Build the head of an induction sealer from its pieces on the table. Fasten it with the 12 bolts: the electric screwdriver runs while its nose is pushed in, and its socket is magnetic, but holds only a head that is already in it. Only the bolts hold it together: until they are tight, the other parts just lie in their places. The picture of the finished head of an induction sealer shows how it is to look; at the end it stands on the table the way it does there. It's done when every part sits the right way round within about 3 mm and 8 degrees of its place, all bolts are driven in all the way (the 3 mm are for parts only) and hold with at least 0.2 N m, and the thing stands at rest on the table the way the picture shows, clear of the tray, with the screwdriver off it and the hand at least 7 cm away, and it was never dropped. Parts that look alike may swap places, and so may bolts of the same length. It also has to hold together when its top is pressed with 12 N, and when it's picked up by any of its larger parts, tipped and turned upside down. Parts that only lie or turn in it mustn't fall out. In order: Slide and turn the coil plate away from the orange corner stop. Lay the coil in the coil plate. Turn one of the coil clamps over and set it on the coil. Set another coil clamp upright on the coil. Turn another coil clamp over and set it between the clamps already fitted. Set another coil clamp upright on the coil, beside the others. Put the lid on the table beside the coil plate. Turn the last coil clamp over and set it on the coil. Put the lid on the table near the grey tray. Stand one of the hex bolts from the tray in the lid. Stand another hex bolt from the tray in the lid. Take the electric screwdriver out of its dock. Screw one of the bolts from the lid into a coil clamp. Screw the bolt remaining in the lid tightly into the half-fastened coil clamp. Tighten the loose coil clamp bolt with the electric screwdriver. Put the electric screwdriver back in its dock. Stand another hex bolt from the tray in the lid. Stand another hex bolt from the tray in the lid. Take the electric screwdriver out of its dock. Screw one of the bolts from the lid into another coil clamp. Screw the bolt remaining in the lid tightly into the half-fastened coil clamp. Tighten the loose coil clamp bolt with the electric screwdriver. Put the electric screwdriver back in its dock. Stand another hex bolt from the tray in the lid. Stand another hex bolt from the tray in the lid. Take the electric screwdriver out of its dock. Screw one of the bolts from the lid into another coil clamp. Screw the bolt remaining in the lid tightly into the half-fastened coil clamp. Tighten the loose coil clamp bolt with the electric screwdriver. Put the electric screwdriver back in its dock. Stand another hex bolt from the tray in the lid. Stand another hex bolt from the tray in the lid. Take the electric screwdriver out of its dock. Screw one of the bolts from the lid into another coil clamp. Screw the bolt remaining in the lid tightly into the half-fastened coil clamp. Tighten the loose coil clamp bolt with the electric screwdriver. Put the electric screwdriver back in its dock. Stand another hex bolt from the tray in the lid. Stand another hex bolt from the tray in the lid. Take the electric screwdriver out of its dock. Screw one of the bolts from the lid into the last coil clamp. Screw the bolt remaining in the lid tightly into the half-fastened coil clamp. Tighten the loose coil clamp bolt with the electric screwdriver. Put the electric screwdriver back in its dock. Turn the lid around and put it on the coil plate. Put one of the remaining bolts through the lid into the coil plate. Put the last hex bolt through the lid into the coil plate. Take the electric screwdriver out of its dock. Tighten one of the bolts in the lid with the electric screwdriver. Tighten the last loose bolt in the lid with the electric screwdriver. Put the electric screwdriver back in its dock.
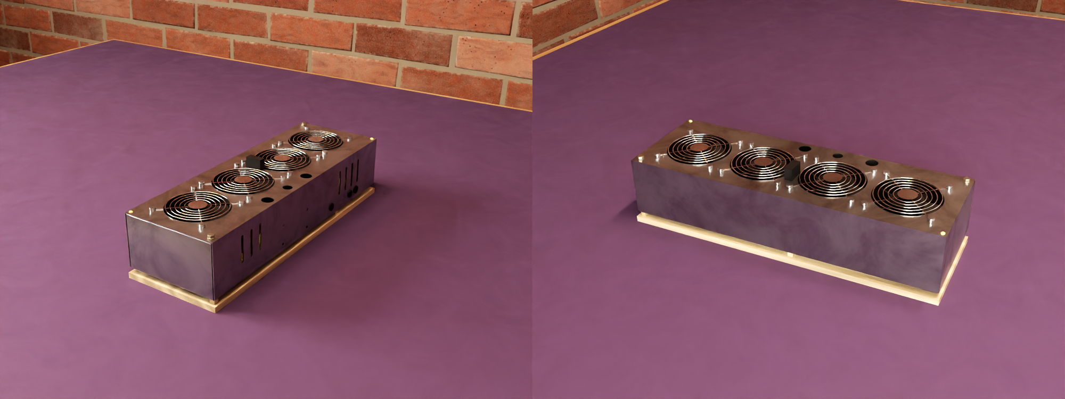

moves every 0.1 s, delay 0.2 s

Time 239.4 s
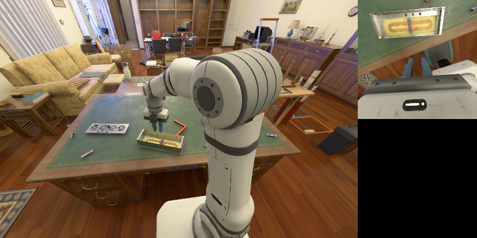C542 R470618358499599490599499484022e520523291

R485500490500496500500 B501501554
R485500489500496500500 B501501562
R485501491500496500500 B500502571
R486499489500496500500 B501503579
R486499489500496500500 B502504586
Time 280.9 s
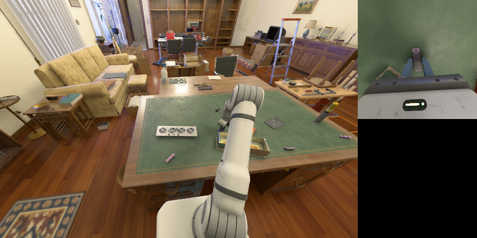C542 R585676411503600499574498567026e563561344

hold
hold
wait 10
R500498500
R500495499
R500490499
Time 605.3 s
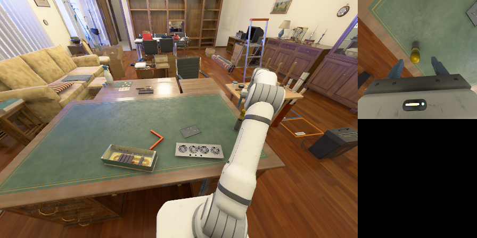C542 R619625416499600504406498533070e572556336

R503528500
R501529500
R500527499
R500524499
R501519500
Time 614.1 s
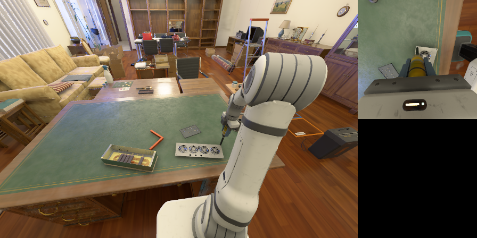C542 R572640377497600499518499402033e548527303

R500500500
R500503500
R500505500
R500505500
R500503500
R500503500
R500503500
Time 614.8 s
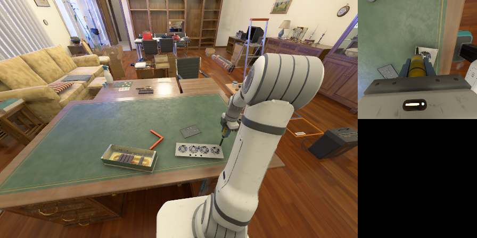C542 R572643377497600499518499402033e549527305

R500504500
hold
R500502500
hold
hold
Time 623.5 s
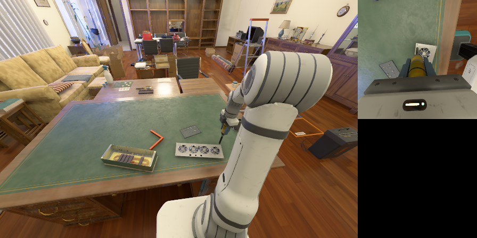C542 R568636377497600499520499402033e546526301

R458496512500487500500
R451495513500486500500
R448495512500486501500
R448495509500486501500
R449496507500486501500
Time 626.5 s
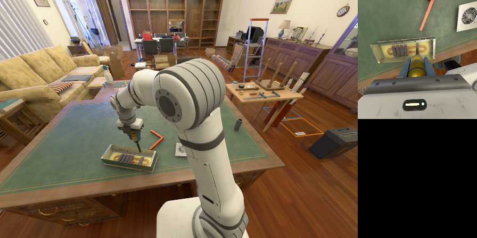C542 R441626351500600496599499486033e506528295

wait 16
R500501500
R500505501
R500512502
R500520502
R500525501
R501523500
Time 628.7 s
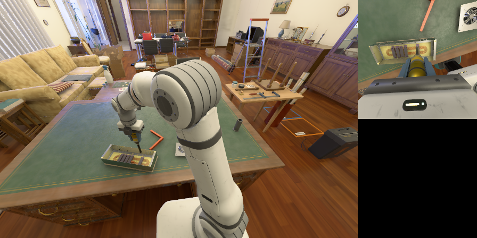C542 R441632352500600496599499486033e504529297

R501518500
R500510500
R500505500
hold
hold
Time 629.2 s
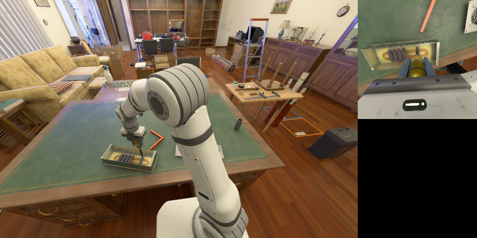C542 R441640352501600496599499486033e501531300

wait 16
R500499499
R501500498
R501501498
hold
R500501500
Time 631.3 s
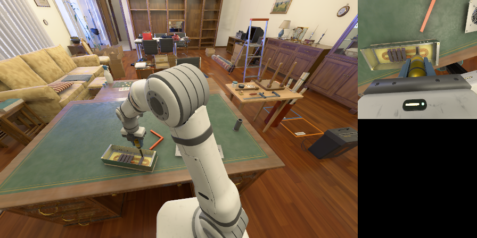C542 R442641352500600496599499486033e501531300

R500501500
R500501500
R500501500
hold
R500500500
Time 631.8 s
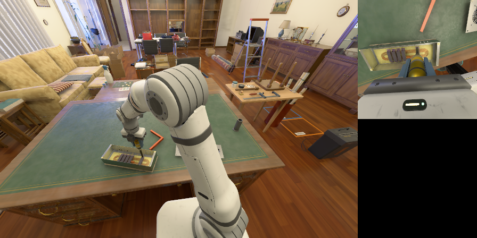C542 R441642352501600496599499486033e500531300

R500500500
R500501500
R500501500
R501501500
R500499500
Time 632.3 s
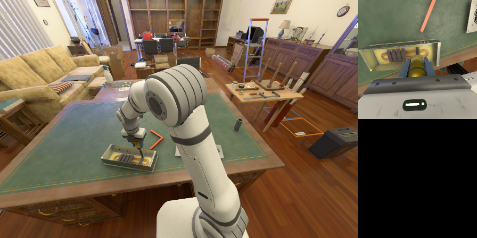C542 R441643352500600496599499486033e500532300

hold
hold
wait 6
R501500500
R501502500
R501504500
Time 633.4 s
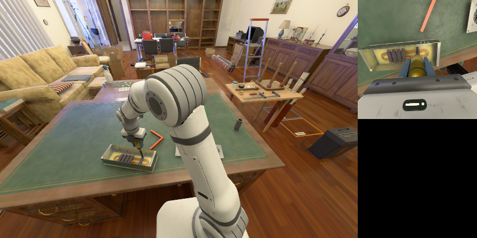C542 R441643352500600496599499486033e500532300

R500505500
R500505500
hold
hold
hold
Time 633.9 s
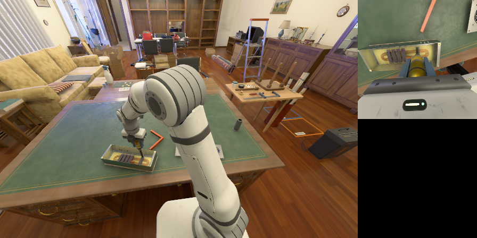C542 R441643352500600496599499486033e499532301

hold
hold
hold
hold
hold
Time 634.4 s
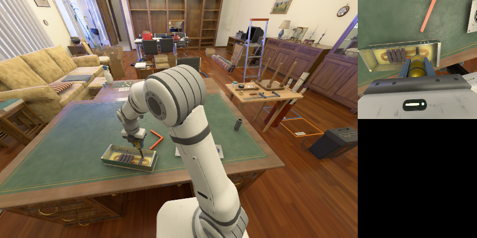C542 R441643352500600496599499486033e499532301

hold
hold
hold
hold
hold
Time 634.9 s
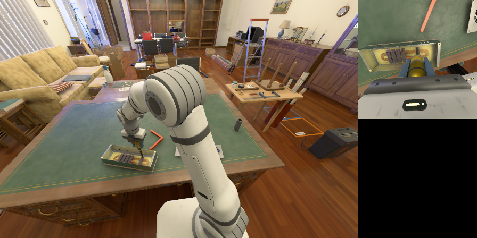C542 R441643352500600496599499486033e499532301

hold
hold
R501503499
R501504499
R501504500
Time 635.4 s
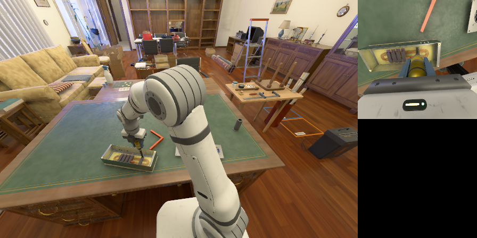C542 R441644352500600496599499486033e500532301

hold
hold
hold
hold
hold
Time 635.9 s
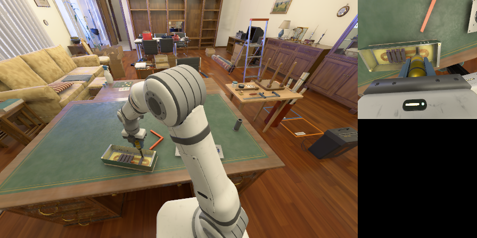C542 R441644352500600496599499486033e500532301

hold
hold
hold
hold
hold
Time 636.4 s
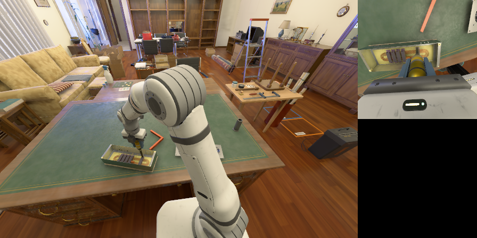C542 R441644352500600496599499486033e499532301

hold
hold
R501501500
R501499500
R501498499
R501497499
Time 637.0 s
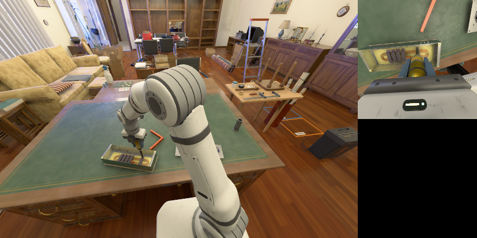C542 R441643352500600496599499486033e500532301

R500496500
R500495500
hold
hold
hold
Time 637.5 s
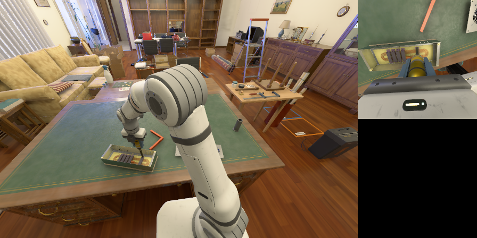C542 R442642352501600496599499486033e500532300

hold
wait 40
R500497500
R500494500
R500488500
R500483500
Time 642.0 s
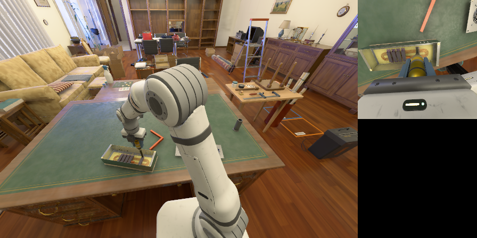C542 R441642352501600496599499486033e500532300

R501478500
R502474501
R507474505499502500500
R513477510499504500500
R522482516500507500500
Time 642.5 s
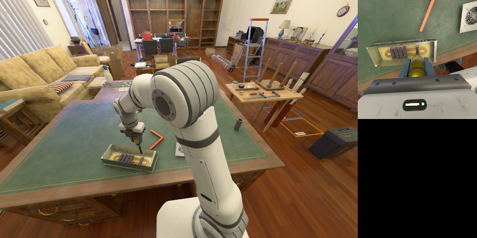C542 R442631352500600496599499486033e504529297

R532488521500510500500
R539493525500512500500
R543498526500514500500
R546503524500514500500
R547506523501514499500
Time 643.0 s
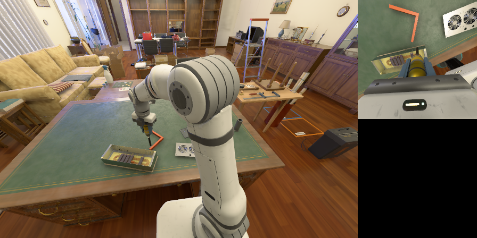C542 R458625364499600495595500469033e511527297

R547510521501514499500
R547515517500513500500
R544517514500512500500
R538517511500511499500
R528514507500508499500
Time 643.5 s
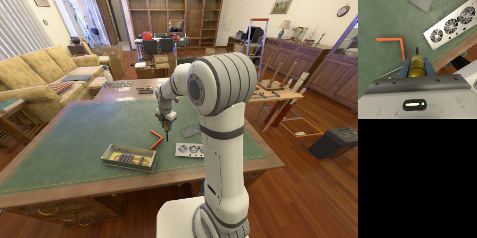C542 R484631376497600495584500446033e519526301

R518510505500505500500
R510505503
hold
hold
R500499499
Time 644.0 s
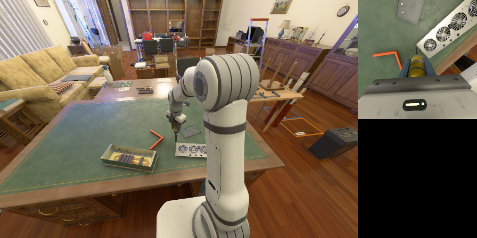C542 R495637379497600495578499437033e523527305

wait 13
R500499500
R501501501
R502504503
R503507504
R503509504
R503507502
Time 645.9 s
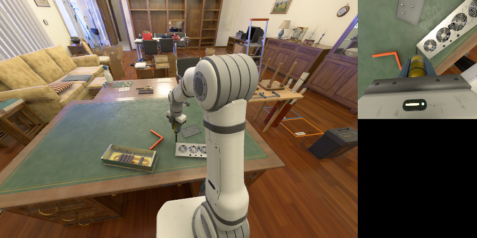C542 R496638380497600496578499437033e523528307

R502504501
R501501500501501500500
hold
hold
hold
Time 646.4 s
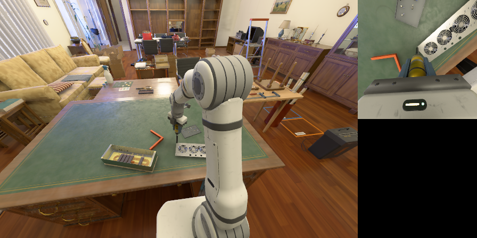C542 R497641381497600496577500436033e522529308

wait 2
R500502499
R500505499
R500505500
R500504500
R500504500
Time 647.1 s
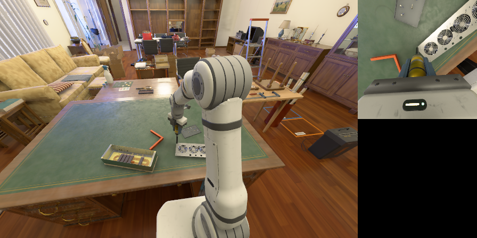C542 R497643381497600496577500436033e522529309

hold
hold
hold
hold
R500503500
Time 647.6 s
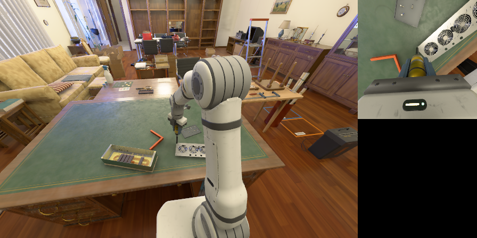C542 R496643381497600496577500436033e522529309

hold
R500503499
hold
R501503499
hold
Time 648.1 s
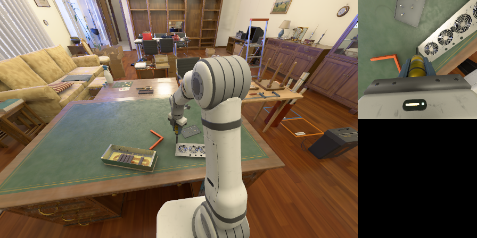C542 R496643381497600497577500436033e522529309

R500503500499500499500
hold
hold
hold
hold
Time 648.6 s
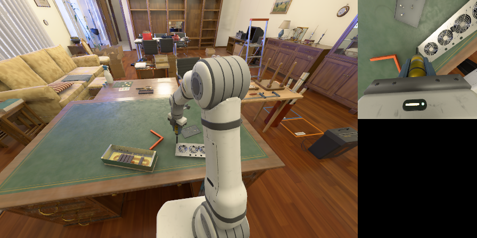C542 R496643381498600496577499436033e522529310

R500504499
hold
hold
hold
hold
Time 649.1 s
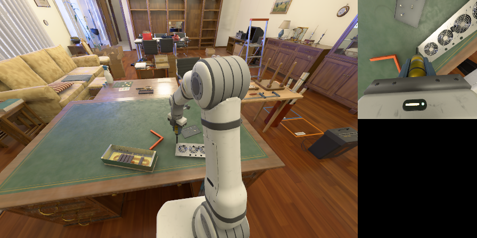C542 R496643381498600496577499436033e522529310

hold
R501502499
hold
R500500499
R500498499
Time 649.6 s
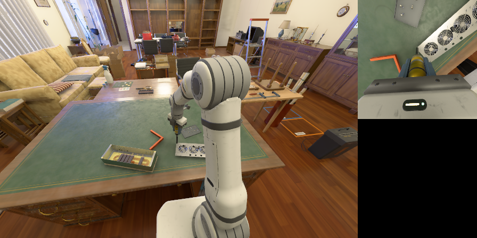C542 R496643381498600496577500436033e522529309

R500495499
R500491500
R500487499
R499486498
R497489497
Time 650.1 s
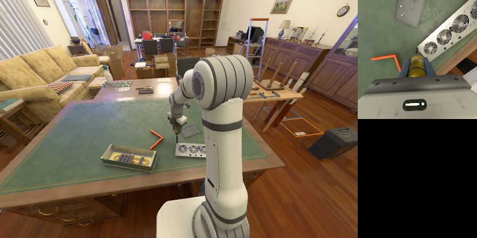C542 R496640381498600496577499436033e522528307

R497492496
R498495497
hold
hold
hold
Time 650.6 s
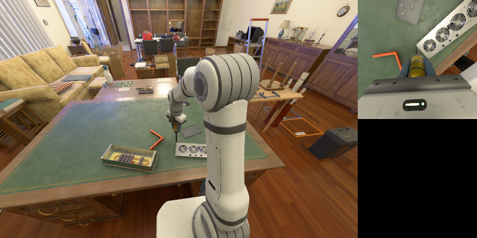C542 R495636379498600496577499437033e523527305

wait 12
R496497499500499500500
R491494497500498500500
R484491494500496500500
R477488490500494500500
R469485486500492500500
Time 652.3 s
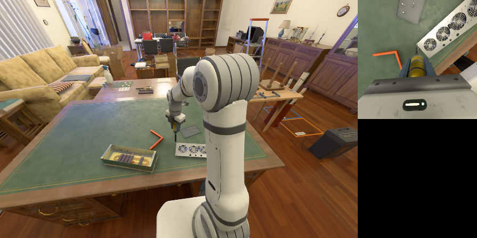C542 R493635379498600496578499438033e522527304

R462484482500491501500
R459485479500490501500
R459487477500489500500
R460490475500489500500
R461492473500489501500
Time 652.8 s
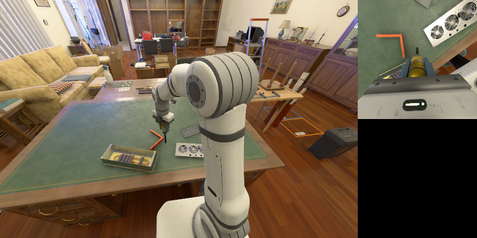C542 R473627369499600496588499452033e517526297

R463493471500489501500
R464494469499489500500
R465497468499490500500
R467500467500490500500
R472502469500490500500
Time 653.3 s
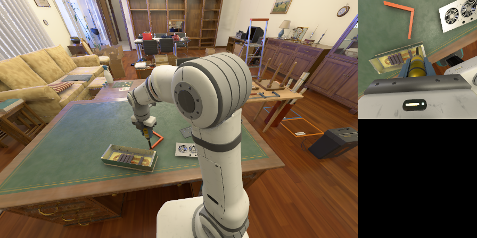C542 R453624353500600495596499471033e512525291

R477504473500492501500
R484505480499494501500
R490503487499496500500
R495501493500498500500
R498500498
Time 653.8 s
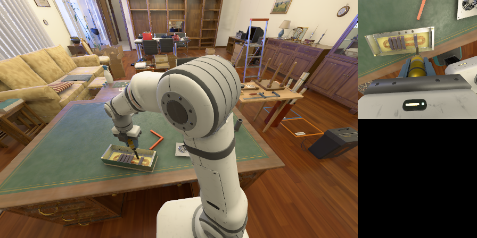C542 R441626339500600495599499485033e508525288

hold
hold
hold
hold
hold
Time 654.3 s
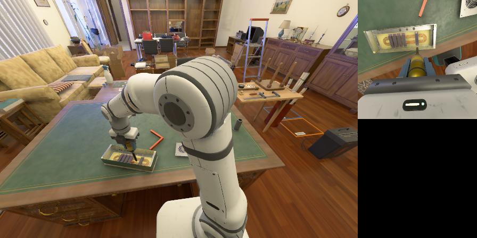C542 R439627337500600495599499487033e508525288

hold
hold
hold
hold
hold
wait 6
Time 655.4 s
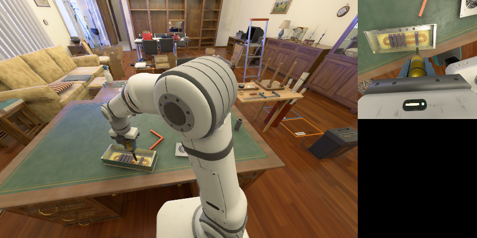C542 R439627337500600495599499487033e508525288

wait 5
R500501500
R500505500
R499512500
R499520500
R500525500
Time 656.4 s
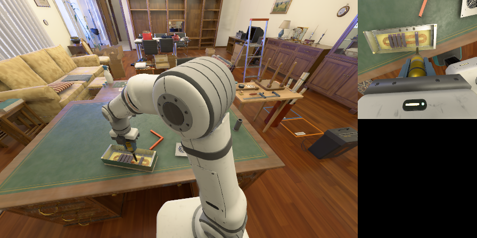C542 R439629337500600495599499487033e506526289

R500523499
R500517499
R500510499
R500504500
hold
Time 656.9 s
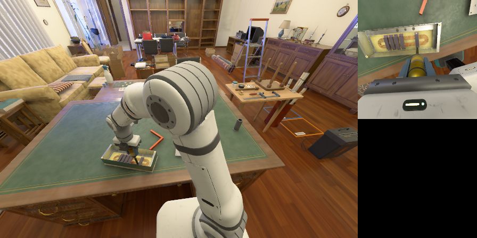C542 R439640337500600495599499486033e502528292

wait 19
R501500500
R501500499
R501501499
R500501499
R500501500
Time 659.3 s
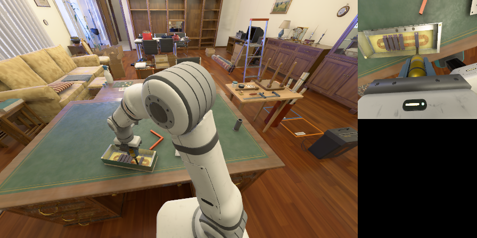C542 R439641337500600495599499486033e502528292

R500501500
R500501500
R500501500
R500501499
R500501499
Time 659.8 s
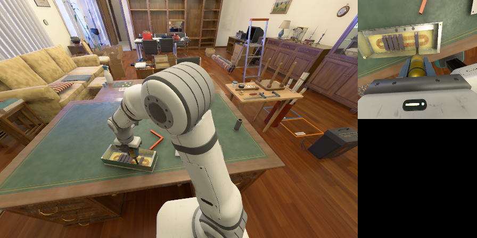C542 R439642337500600495599499486033e501529293

R500499500
hold
hold
hold
hold
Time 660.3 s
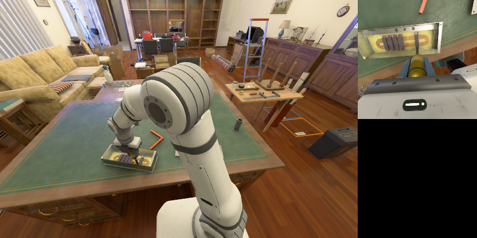C542 R439642337500600495599499486033e501529293

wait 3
R500501500
R500504500
R500506500
R500504500
hold
R500503500
hold
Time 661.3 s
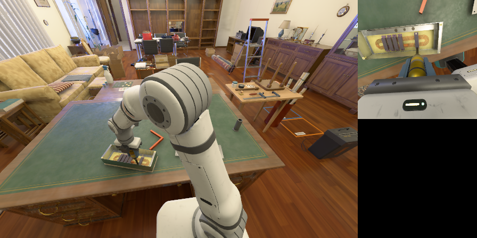C542 R439643337501600495599499486033e500529293

hold
hold
R500504500
hold
R500503500
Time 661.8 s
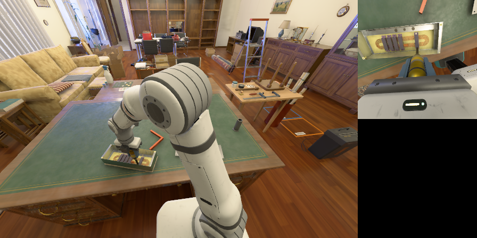C542 R439643337501600495599499486033e500529294

hold
R500503500
hold
R500504500
hold
